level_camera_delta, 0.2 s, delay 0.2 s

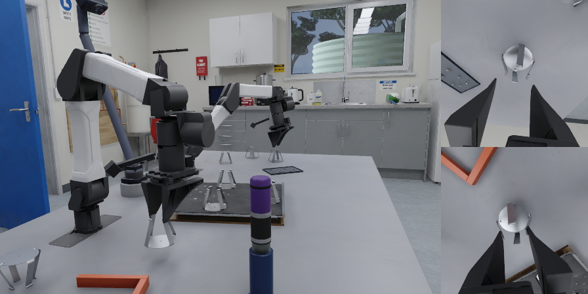R -138 250 656, 0 100 0, -74 0 67, 43. L 261 257 1576, 21 97 -13, 47 2 88, 60. Camera 344, 0 16 99, 100 3 0

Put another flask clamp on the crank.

R523486525499499497490 L500500500500500500499
